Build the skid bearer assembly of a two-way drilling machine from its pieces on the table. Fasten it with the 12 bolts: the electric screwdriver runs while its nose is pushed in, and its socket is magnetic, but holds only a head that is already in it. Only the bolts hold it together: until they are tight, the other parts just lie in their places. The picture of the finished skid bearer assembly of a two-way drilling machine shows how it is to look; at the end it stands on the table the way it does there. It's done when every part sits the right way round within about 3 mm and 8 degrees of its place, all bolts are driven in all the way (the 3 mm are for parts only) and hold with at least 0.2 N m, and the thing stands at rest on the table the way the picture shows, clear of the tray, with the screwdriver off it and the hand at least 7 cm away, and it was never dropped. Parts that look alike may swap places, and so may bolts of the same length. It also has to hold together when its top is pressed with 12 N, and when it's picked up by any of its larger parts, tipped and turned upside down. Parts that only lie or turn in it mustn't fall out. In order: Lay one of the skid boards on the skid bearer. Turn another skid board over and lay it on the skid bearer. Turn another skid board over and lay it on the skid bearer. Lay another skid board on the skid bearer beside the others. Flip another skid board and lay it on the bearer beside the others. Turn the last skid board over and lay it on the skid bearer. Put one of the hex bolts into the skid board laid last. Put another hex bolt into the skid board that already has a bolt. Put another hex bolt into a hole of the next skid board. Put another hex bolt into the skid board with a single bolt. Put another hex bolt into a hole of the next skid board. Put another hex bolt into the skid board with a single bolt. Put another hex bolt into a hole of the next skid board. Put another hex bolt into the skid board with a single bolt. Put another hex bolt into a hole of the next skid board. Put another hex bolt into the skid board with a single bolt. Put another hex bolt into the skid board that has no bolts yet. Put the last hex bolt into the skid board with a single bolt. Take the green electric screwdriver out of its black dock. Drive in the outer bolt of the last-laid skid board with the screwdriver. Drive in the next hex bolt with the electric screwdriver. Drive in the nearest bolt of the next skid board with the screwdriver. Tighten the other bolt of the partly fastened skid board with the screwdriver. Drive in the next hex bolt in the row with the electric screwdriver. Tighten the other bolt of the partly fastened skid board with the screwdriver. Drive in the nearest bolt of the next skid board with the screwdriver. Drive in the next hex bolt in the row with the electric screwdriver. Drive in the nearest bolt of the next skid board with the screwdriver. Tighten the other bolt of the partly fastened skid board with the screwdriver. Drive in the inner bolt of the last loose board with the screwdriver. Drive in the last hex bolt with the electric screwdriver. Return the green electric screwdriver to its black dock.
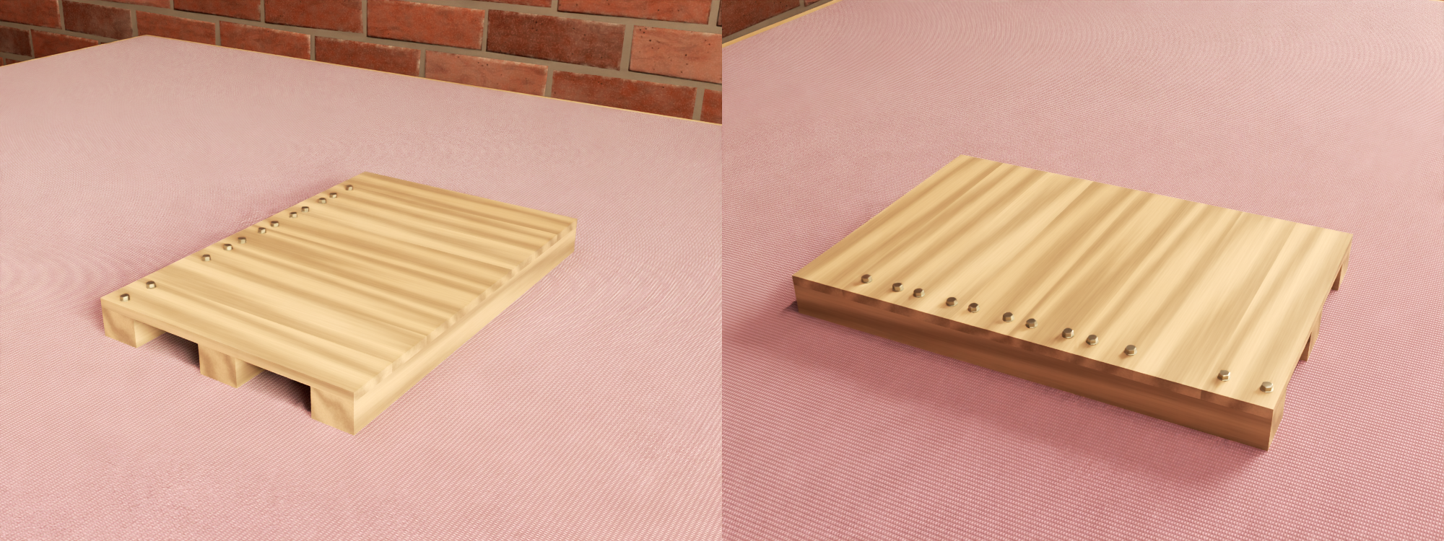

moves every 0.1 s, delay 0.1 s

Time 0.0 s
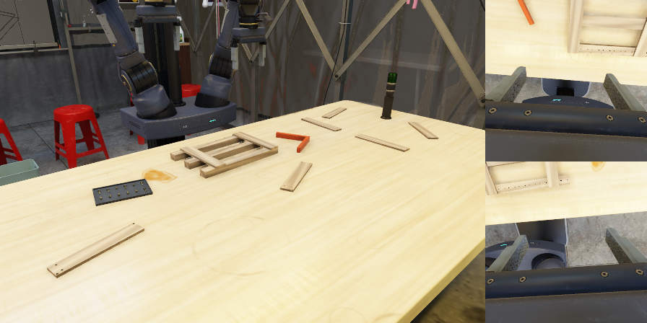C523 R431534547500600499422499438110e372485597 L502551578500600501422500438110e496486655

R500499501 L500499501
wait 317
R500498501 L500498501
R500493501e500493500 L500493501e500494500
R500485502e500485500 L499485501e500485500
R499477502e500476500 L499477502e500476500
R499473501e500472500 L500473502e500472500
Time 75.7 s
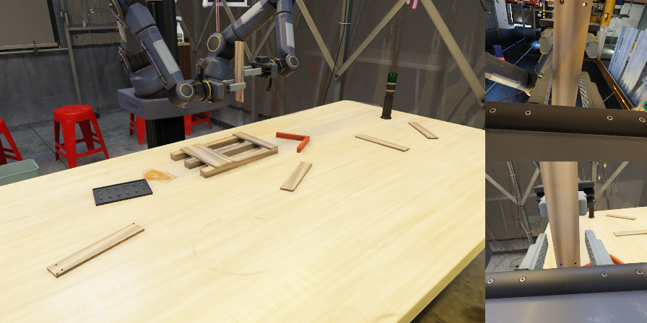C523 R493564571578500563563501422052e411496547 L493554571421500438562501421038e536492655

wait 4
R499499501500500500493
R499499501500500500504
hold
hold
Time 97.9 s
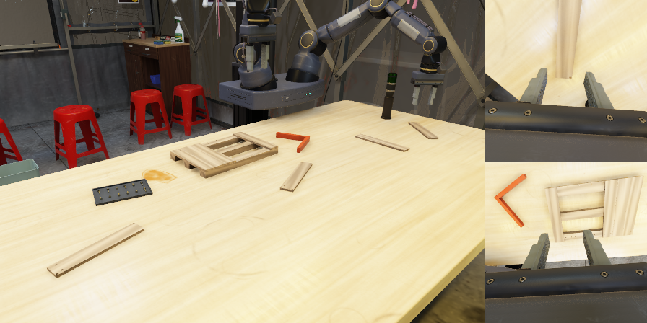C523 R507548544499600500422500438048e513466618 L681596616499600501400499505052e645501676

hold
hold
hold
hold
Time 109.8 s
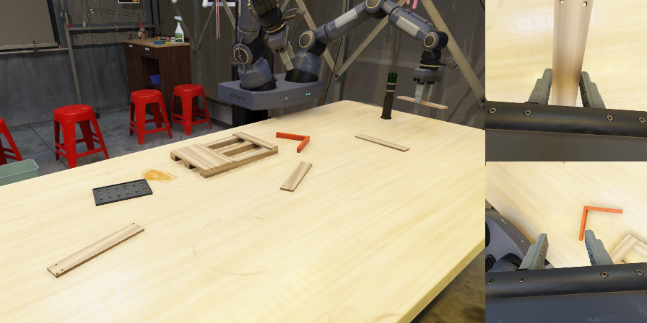C523 R539546564546581535486546412052e505466615 L674588605495600497414494449038e640499669

R537495525502487478500 L481453501499466509500
R537494526501488477497e507503493 L481452500499467511500
R536495526500489476500 L480453500499468512500
R537495526499490475500 L481454499499470514500
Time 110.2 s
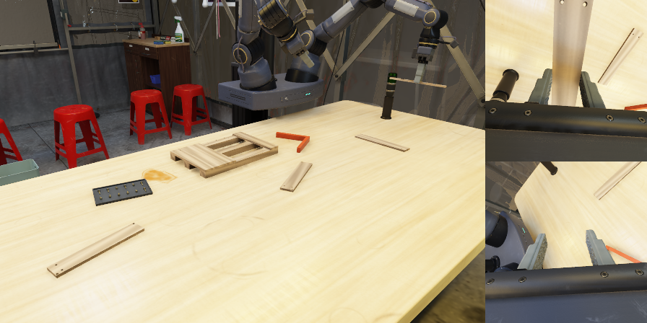C523 R555544574562562548520547414055e505468612 L666568605485598491451485414038e635489675

R537494525499491473507 L481453499499471515500
R537494524498492472500 L481453500498473517500
R537494524498493470500 L479454500498475519500
R535494523498494469500 L475459499498477521500
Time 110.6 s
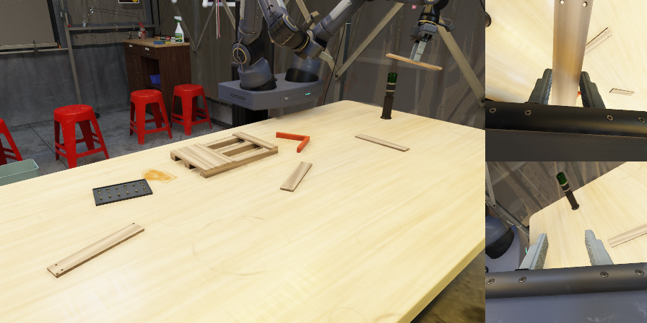C523 R572542585574537557547532418052e508470608 L658549604471593480495477403038e631483681

R531495520498495471500e520515481 L468466499497479523500
R524496517498497476500 L459475501496481525500
R516496513498498482500 L451482503495483527500
R508497508499499489500 L447489503494486528500
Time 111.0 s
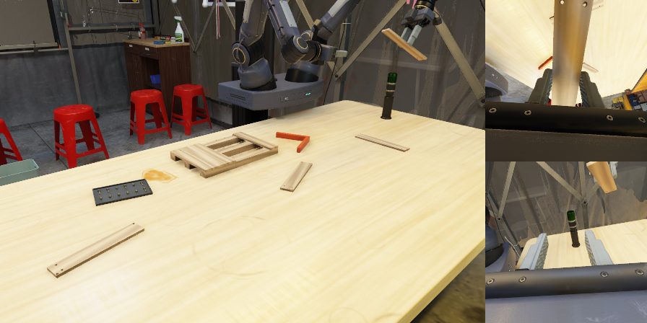C523 R585540593578507562562507421052e515475601 L645535604451580464532479408038e629478689

R503499504 L446492502492489529500
R501500502500500499500 L447493501490492531500
L448493501488494532500
L452493502487496530500
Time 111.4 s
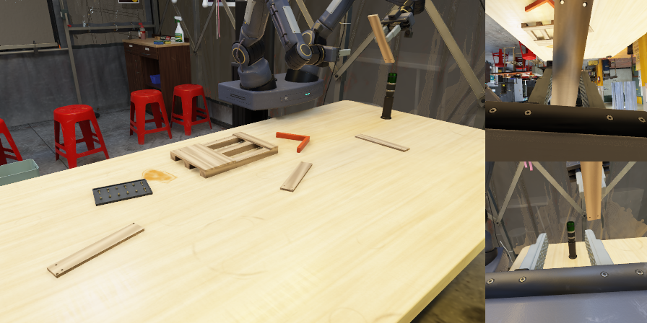C523 R587539595578500563563500422052e517477599 L623531604430549447555489417038e628474700

L457493502487497527500
L464494502488498523500
R499499500 L475496502491499516500
L484497502495499510500
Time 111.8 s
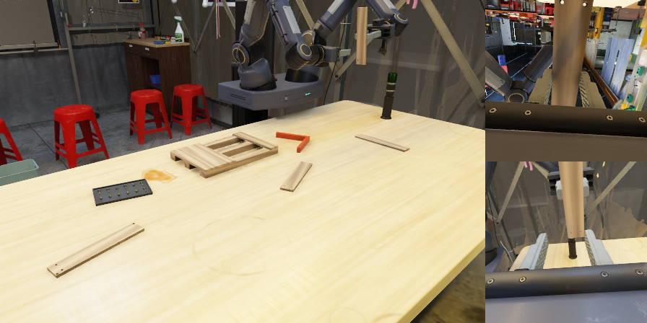C523 R587540595578500563563500422052e517477599 L605528605422509439562498421038e632476702

hold
L497499501
hold
hold
hold
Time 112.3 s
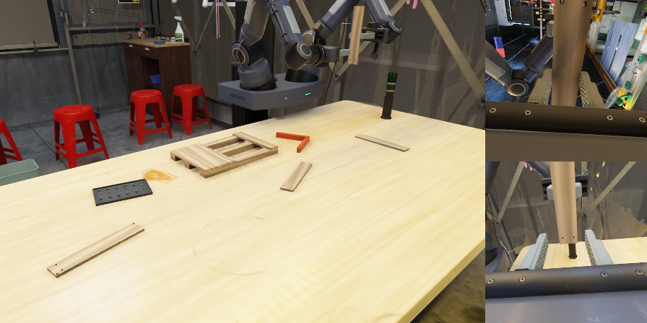C523 R587539595578500563563500422052e517477599 L601527605422500438562501422038e634478701

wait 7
R502499503
R506498506500499500500
R512496511
R518495515
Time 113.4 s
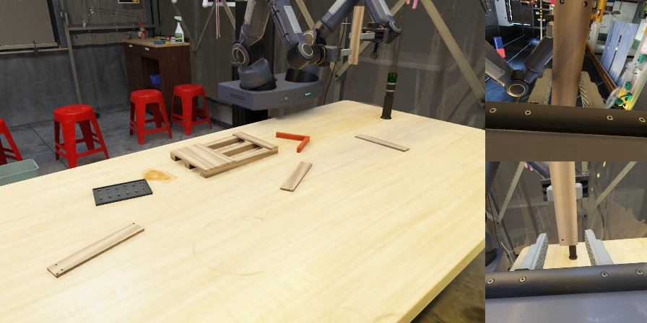C523 R589539596577500563563500423052e517477599 L601527605422500438562501422038e633478701

R522494517
R522495517
R519497515
R514498513
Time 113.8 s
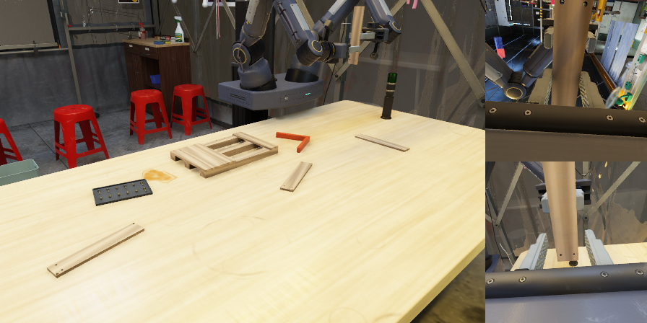C523 R598537602577500563563500423052e520476601 L601527605422500438562501422038e634478701

R508499508500500500500
R504499505
Re505500502
hold
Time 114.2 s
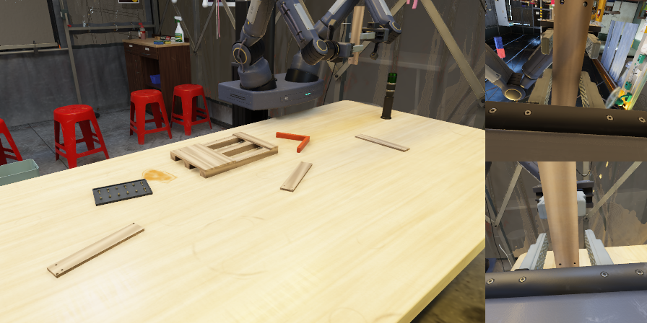C523 R602537605577500564564500423052e521476602 L601527605422500438562501422038e633478701

hold
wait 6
R499500501
R498500502
R498500503
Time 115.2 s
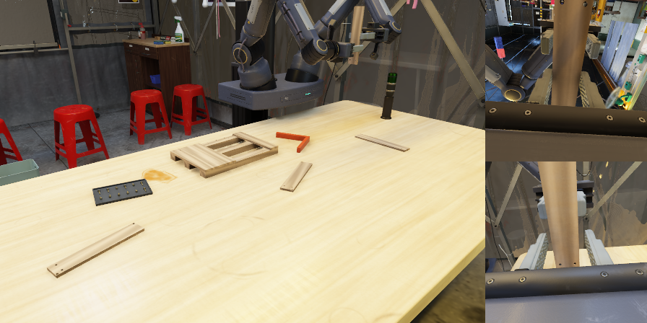C523 R602537605577500564564500423052e522476603 L601527605422500438562501422038e634478701

hold
hold
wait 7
R499500500501500500482
hold
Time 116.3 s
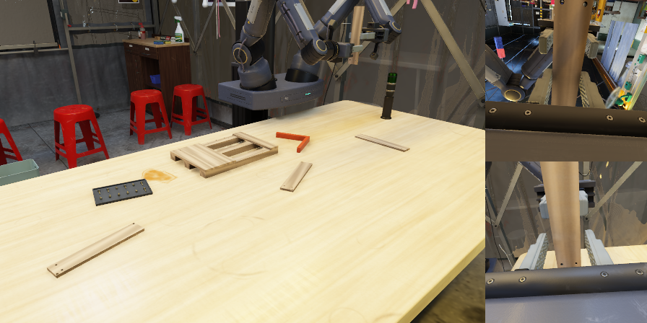C523 R602537606577500564564500423052e522476603 L601527605422500438562501422038e634478701

R499499501500500500500
R499499501
hold
R499500501500500500493
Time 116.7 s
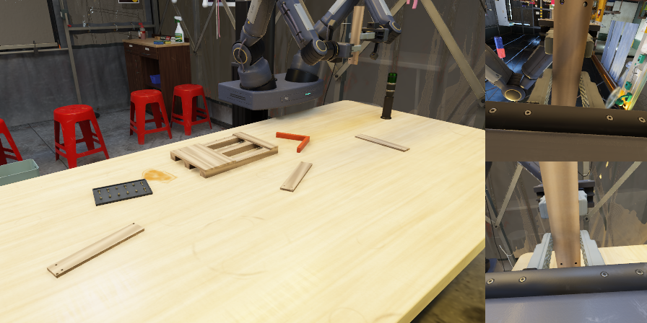C523 R602537606577500564564501423038e522476603 L601527605422500438562501422038e634478701

hold
hold
hold
hold
hold
L499499501499500500500
hold
R499499501
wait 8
L499499501500500500514
hold
hold
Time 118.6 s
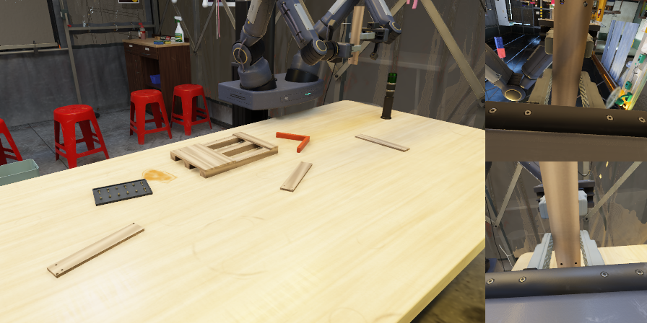C523 R602537606577500563563501423038e522476603 L601527605422500438562501422038e634478701

hold
hold
hold
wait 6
R497499499 L505500506
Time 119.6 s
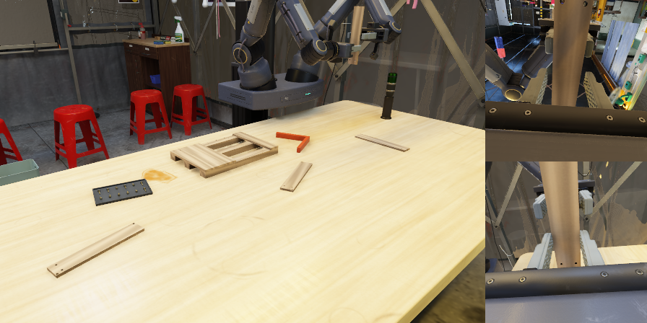C523 R601537606577500563563501423038e522476603 L601527605422500438562501422052e634478701

R494499496 L516500515
R490499493 L528500524
R488500491 L535500530
R486500491499500501500 L531501528500500498500
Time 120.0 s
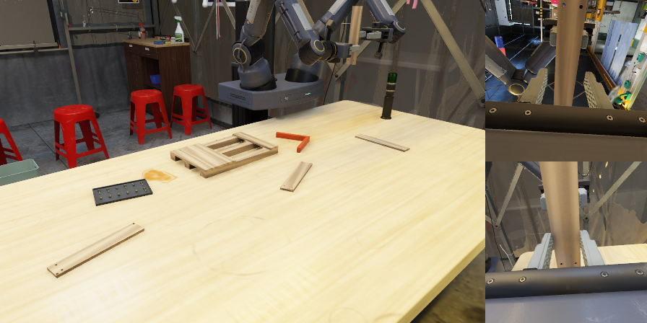C523 R599537603577500563563501423038e521476602 L610527612422500438562501422052e634477705

R486500493498500503500 L520501519499501494500
R481502492495502506500 L514502516499502488500
R473503489492503510500 L516503518498504481500
R463504485489504514500 L523505525498505474500
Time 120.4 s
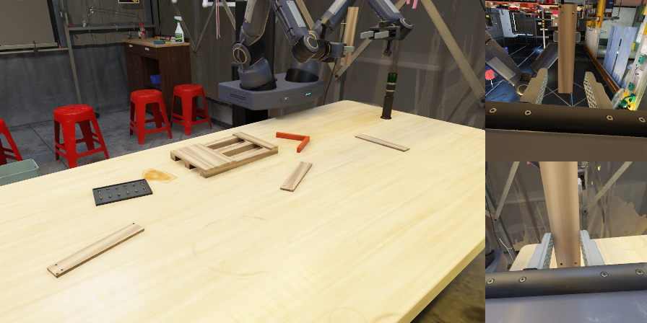C523 R592538599578508562562501421038e517474603 L619528620421509439560492421052e633476709

R456505482487505517500 L528506530498505471500
R452505480486506519500 L531505533498506469500
R449505477486506520500 L533504534498508469500
R449505476487505521500 L532504533498510472500
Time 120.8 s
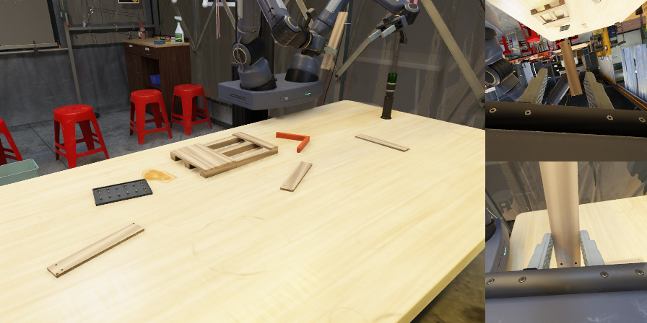C523 R573540592577538551555501417038e503467613 L631531633427539444545466417052e627472715

R449505476487505521500 L533504534499510474500
R449504477487506521500 L533504534500511475500
R448504476487506522500 L533503535501512476500
R447504475488506522500 L533504535501513477500
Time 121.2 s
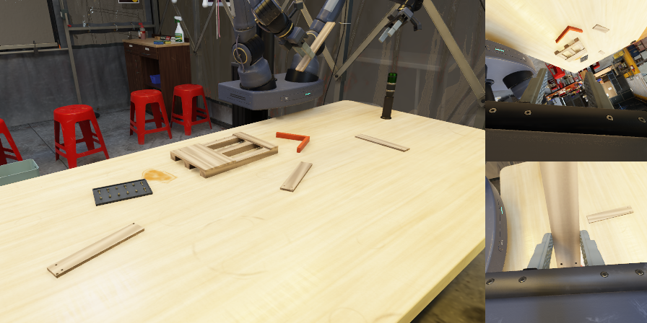C523 R552542582565568535547501412038e490464623 L646533647438564454516453413052e623470719

R446504475489505522500 L534503534501514478500
R445503475490506522500 L534502534502515478500
R446503476491508521500 L532501534504515478500
R449507477493511519500 L531503535505517478500
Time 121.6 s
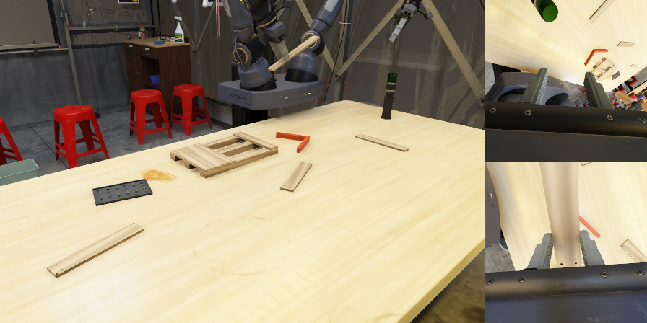C523 R529544571542589519539501408038e482464629 L660534661454582467483455412052e622470720

R453513480495514515500 L531505534506519479500
R457522482497518512500 L530510532507520479500
R461530485498521509500 L528517529508521479500
R464537486499524507500 L525522526509522479500
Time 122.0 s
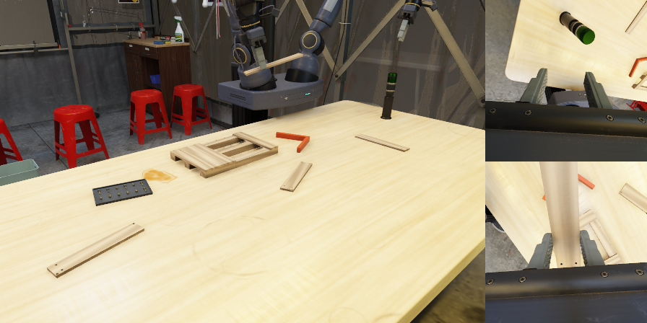C523 R510551563526596505517501401038e481464631 L674537675475595484448473419052e621469721

R468539486499524507500e520500483 L521524521509521481500
R469540486500524507500 L516521516507517485500
R469541487500524506500 L511516511505512490500
R467540487501524506500 L505509506503506494500
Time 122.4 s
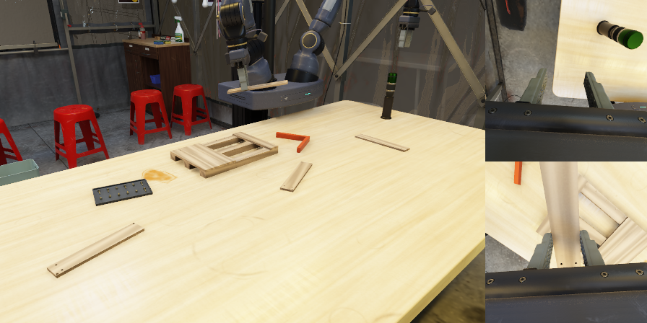C523 R497568557517599498482501402038e488464623 L682546683496600499424496435052e619469722

R468539488501524506500 L501503503
R468540488502524506500
R468541488502524506500 L499499501500500500500
R470541489503523505500 L499499500
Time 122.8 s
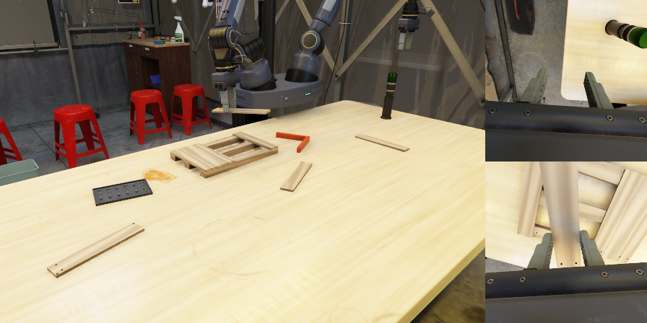C523 R483585552508600497449501414038e498470608 L683548684500600501422500437052e619468722

R472540490503521504500
R476536491502518503500e508531464
R482530493502513503500
R488523496501509502500
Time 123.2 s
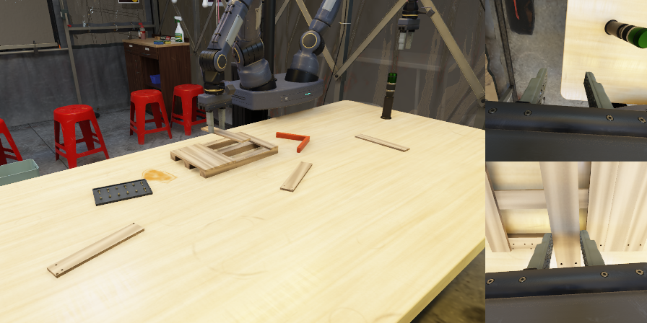C523 R473602547501600500427501432038e502483591 L683548684500600501422500438052e619468722

R494517498
R497512500
R499507500
R500503500
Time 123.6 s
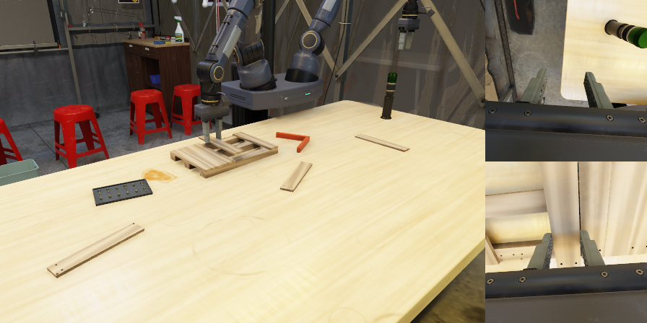C523 R470609546500600500423501436038e502489584 L683548684500600501422500437052e619468722

hold
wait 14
R500501500
R501503498
R501506497
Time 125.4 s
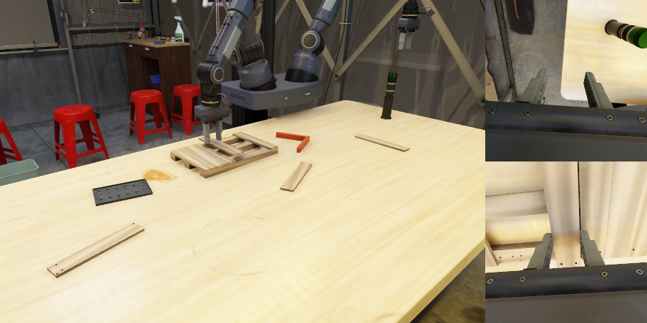C523 R470609546500600500423500436038e502490584 L683548684500600501422500437052e619468722

R501507497500500501500
R500505498
R500503499
R498502499
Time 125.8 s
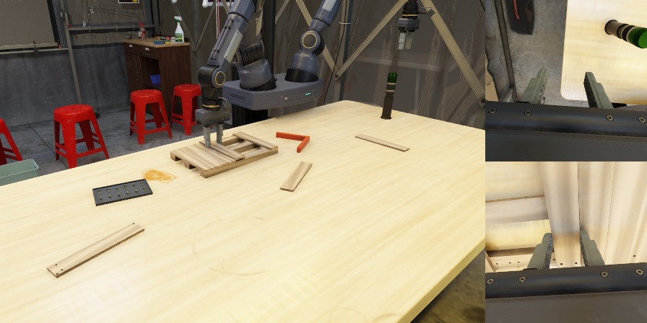C523 R471612545499600500423500436038e503492582 L683548684500600501422500437052e619468722

hold
R497499500
hold
hold
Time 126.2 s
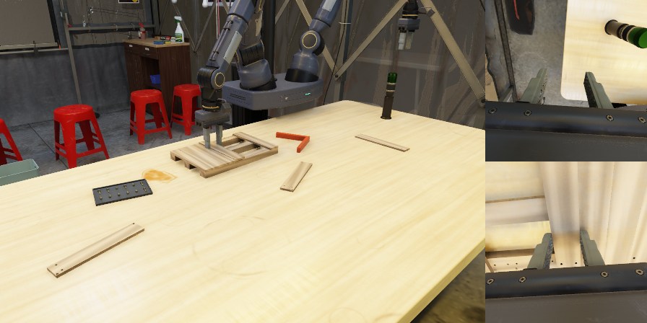C523 R471613544500600501423500436038e502493581 L683548684500600501422500437052e619468722

R498500500
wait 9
R498499500500500500514
R498499500500500500510
hold
hold
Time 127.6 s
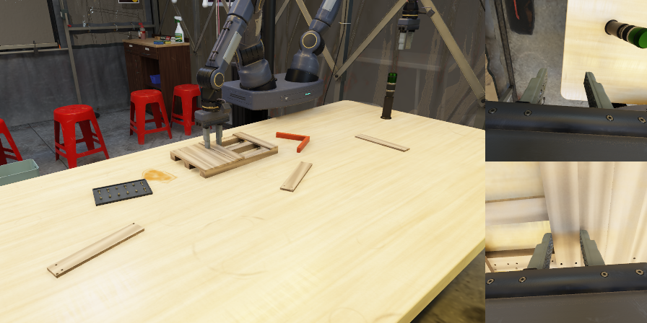C523 R471613544500600501423501436038e502493581 L683548684500600501422500437052e619468722

hold
hold
hold
R500499501
R500497501
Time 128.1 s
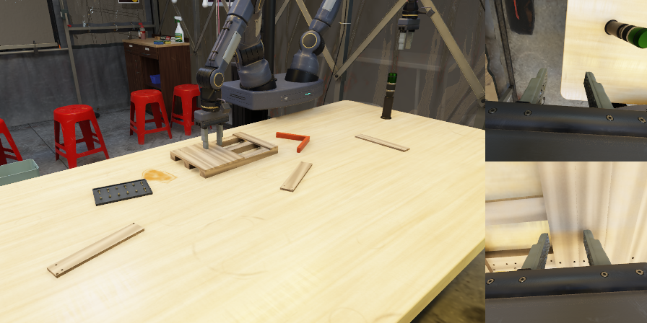C523 R470613544500600501423500436048e502493581 L683548684500600501422500437052e619468722

R499492501
R498486502
R498481502
R498477503
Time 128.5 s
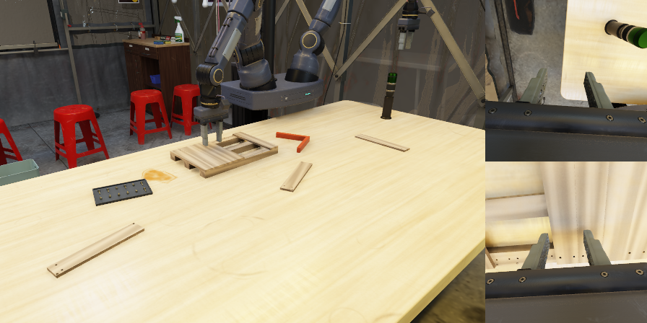C523 R470609545500600501423500436048e502491583 L683548684500600501422500437052e619468722

R498479503
R498484503
R499491502
hold
